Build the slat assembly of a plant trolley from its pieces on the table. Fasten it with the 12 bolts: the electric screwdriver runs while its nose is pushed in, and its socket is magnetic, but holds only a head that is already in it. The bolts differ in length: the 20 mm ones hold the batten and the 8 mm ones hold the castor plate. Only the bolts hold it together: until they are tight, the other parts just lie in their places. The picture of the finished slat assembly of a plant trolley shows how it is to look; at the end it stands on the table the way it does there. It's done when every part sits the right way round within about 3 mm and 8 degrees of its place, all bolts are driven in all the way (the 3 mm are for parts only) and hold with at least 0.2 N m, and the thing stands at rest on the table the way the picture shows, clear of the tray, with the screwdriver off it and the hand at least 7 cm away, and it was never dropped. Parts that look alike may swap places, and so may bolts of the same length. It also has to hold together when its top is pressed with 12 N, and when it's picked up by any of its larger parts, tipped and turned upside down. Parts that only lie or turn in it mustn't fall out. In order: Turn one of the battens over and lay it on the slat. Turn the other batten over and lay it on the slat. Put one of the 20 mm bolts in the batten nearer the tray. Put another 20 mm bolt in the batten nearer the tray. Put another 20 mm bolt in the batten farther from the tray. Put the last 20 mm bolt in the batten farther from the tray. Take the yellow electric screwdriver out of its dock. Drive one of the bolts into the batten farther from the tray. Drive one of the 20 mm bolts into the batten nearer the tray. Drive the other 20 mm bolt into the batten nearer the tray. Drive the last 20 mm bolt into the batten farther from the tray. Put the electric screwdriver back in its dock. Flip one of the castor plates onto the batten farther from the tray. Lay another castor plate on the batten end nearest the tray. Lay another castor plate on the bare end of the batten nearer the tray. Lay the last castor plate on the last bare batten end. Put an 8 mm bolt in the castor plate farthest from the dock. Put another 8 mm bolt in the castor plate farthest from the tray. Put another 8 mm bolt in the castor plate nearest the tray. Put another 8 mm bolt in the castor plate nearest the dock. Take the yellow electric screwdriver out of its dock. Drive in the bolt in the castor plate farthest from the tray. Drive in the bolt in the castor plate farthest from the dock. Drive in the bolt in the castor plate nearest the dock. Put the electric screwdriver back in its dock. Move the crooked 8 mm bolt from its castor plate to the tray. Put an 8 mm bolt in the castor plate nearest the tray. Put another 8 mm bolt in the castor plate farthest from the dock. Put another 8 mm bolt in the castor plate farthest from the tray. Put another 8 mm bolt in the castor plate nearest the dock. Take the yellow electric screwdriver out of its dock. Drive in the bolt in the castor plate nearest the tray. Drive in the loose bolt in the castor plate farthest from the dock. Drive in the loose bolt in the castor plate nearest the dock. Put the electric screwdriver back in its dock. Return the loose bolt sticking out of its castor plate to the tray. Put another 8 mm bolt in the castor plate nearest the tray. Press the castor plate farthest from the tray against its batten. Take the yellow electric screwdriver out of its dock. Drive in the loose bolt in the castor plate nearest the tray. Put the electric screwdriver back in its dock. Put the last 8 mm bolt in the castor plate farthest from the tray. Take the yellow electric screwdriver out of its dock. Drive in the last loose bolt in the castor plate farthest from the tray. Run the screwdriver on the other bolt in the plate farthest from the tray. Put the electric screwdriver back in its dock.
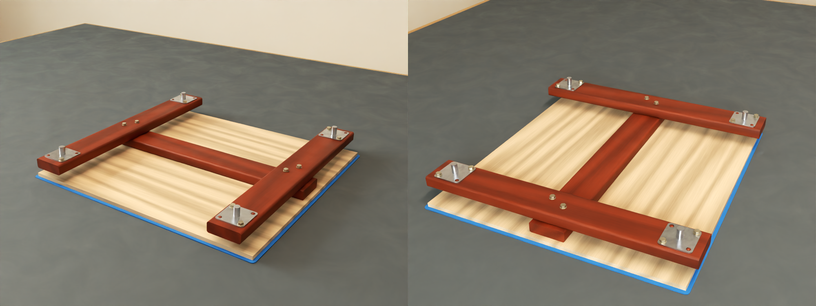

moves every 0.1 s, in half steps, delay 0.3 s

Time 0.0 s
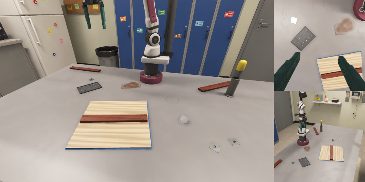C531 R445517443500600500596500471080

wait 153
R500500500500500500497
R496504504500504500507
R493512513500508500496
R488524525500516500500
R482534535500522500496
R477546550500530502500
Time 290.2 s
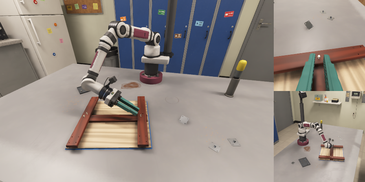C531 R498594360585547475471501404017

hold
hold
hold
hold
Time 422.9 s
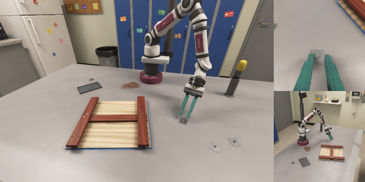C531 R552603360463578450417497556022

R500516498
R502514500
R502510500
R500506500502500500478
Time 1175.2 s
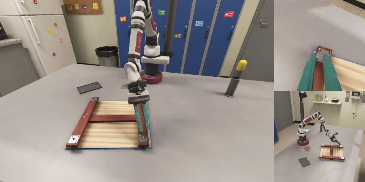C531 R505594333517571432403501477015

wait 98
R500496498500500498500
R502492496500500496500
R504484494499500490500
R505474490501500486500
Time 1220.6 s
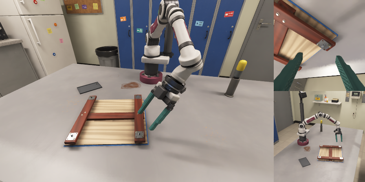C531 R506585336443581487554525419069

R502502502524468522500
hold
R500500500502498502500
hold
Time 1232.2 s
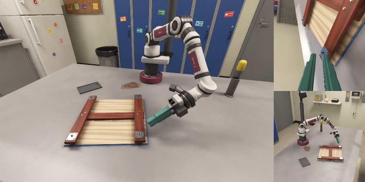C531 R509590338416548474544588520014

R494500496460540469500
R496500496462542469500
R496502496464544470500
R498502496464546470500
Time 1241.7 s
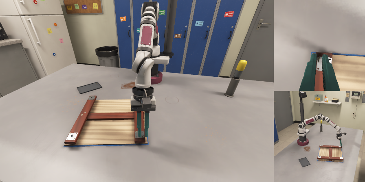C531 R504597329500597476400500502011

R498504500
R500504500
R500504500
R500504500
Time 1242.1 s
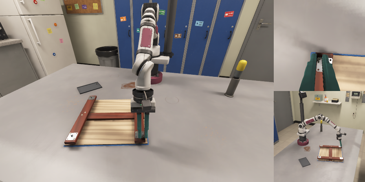C531 R504598329500597476400500502011

hold
R500502500
R500500500
hold
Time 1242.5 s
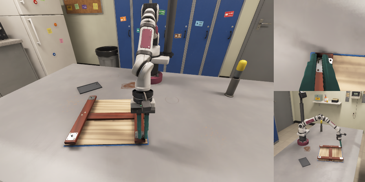C531 R504599329500597476400500502011

hold
hold
hold
hold
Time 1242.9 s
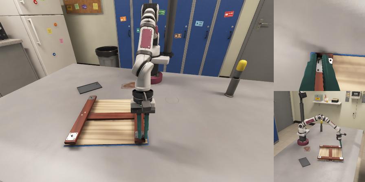C531 R504599329500597476400500502011

hold
hold
hold
hold
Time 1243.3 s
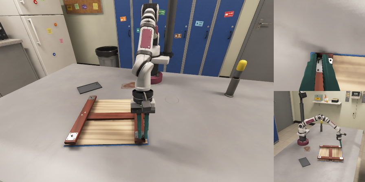C531 R504599329500597476400500502011

R500498502
hold
R500500500
R500500498
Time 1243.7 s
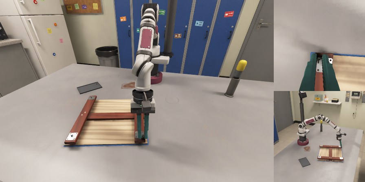C531 R504599329500597476400500502011

hold
hold
R500500500500502500489
hold
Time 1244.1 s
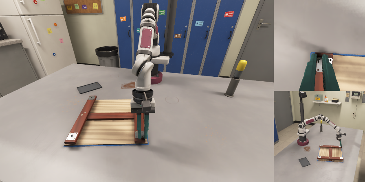C531 R504599329500597476400500502011

hold
hold
hold
hold
hold
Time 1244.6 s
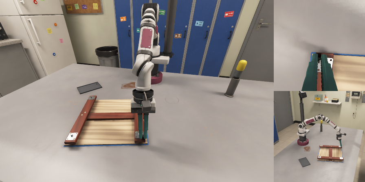C531 R504599329500597476400500502006

hold
hold
hold
hold
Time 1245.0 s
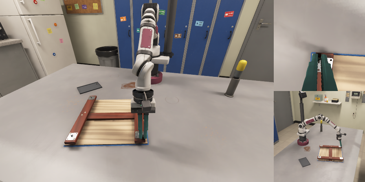C531 R504599329500597476400500502006

hold
hold
hold
hold
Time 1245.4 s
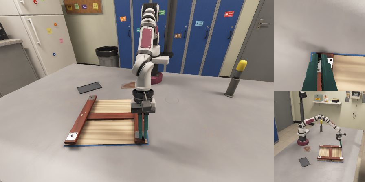C531 R504599329500597476400500502006

hold
hold
hold
R498498500
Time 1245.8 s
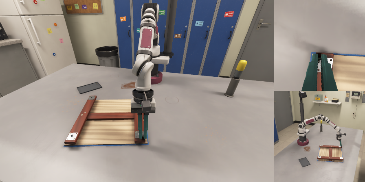C531 R504599329500597476400500502006

hold
R498496500
hold
hold
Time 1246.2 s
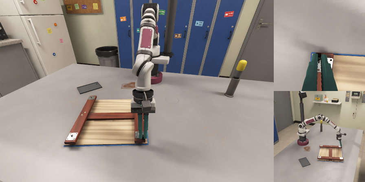C531 R504599329500597476400500502006

R500494500
hold
R500496500
hold
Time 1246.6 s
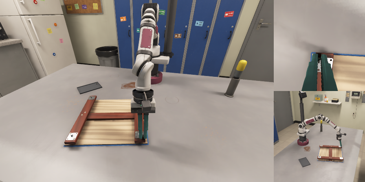C531 R504599329500597476400500502006

hold
hold
hold
hold
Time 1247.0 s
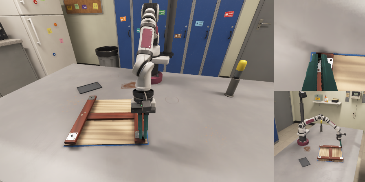C531 R504599329500597476400500502006

hold
hold
hold
hold
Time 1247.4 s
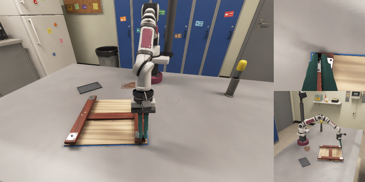C531 R504599329500597476400500502006

hold
hold
hold
hold
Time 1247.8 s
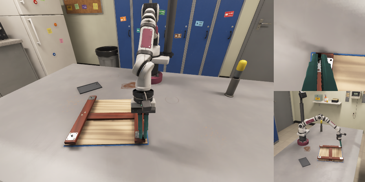C531 R504599329500597476400500502006

hold
hold
hold
hold
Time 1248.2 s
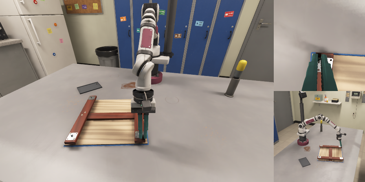C531 R504599329500597476400500502006

hold
hold
hold
hold
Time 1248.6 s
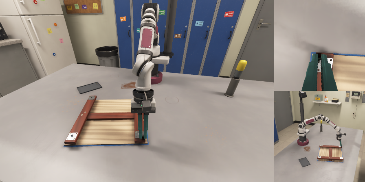C531 R504599329500597476400500502006

hold
hold
hold
hold
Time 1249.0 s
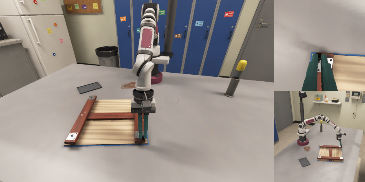C531 R504599329500597476400500502006

hold
hold
hold
hold
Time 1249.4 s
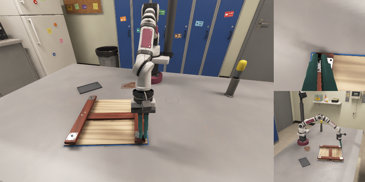C531 R504599329500597476400500502006

hold
hold
hold
hold
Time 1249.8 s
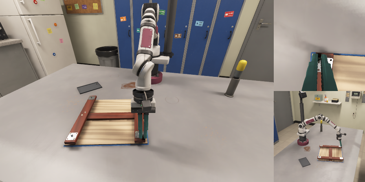C531 R504599329500597476400500502006

hold
hold
hold
hold
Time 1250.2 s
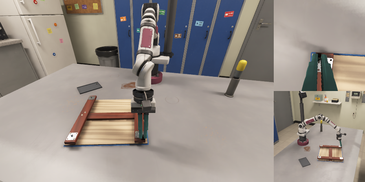C531 R504599329500597476400500502006

hold
hold
hold
hold
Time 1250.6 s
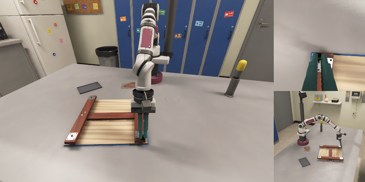C531 R504599329500597476400500502006

hold
hold
hold
hold
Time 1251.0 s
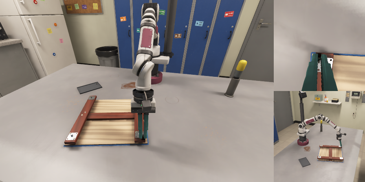C531 R504599329500597476400500502006

hold
hold
hold
hold
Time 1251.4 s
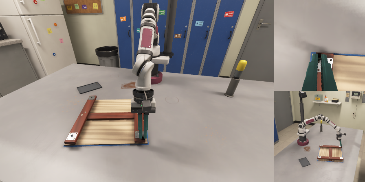C531 R504599329500597476400500502006

hold
hold
R500498500500498500500
R500496500500492500500
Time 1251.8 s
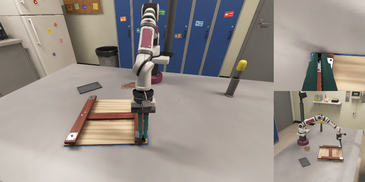C531 R504599329500597476400500502006

R500496502500486500500
R502498500500480500500
R502498500500476500500
R502498500500474500500
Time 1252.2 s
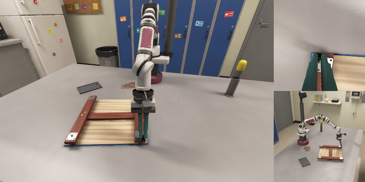C531 R504598329500597476400500500006

R502498500500474500500
R502498500500474500500
R502498500500474500500
R502498500500474500500
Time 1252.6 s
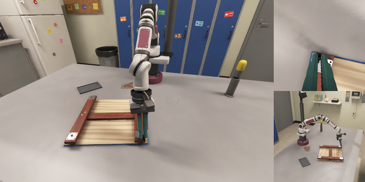C531 R504598329505597477402500481006

R502496500500474500500
R502498500500472500500
R502498502500472500500
R502498502498474500500
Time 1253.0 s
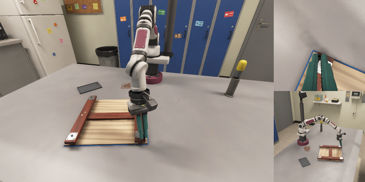C531 R504598329509597479407500463006

R500498502500474498500
R500498500500472500500
R498498500500474500500
R498498502500480500500
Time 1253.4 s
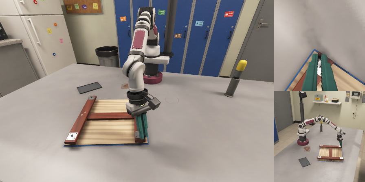C531 R505598329512597480415500447006

R498498502500486502500
hold
hold
hold
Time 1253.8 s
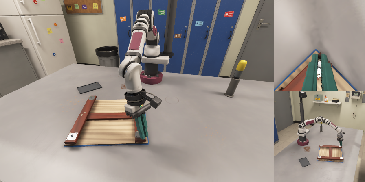C531 R505598329517597483426501433006

hold
hold
hold
hold
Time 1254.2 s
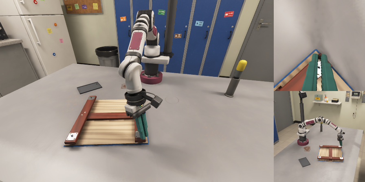C531 R505598329517597483428500431006

hold
hold
hold
hold
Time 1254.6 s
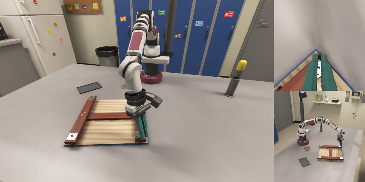C531 R505598329517597483428500431006

hold
hold
hold
hold
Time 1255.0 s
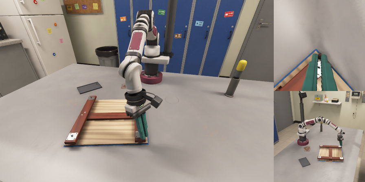C531 R505598329517597483428500431006

hold
hold
hold
hold
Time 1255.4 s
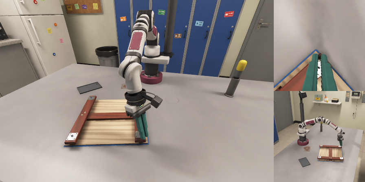C531 R505598329517597483428500431006

hold
hold
hold
hold
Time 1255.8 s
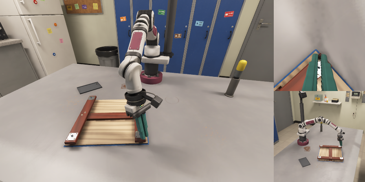C531 R505598329517597483428500431006

hold
hold
hold
hold
